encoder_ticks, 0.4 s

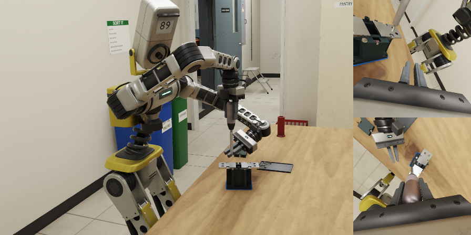R joints 123 -3 -105 88 -55 77 22, 353 90 288, 0 0 -100, 87 -49 0, 35. L joints 45 54 -68 87 -49 91 -83, 311 176 93, -59 -71 -39, -80 45 40, 11. Torso joints 399. Base. Camera 789 -1313 667, -42 87 -25, 90 42 -6
3450,2016,856,3052,1422,2926,2295,35,2564,2659,1273,3035,1495,3082,1105,11,399,0,0,2048

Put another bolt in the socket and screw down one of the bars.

3390,2046,820,2924,1386,2966,2152,22,2656,2689,1205,3066,1414,3034,1416,8,399,0,0,2048
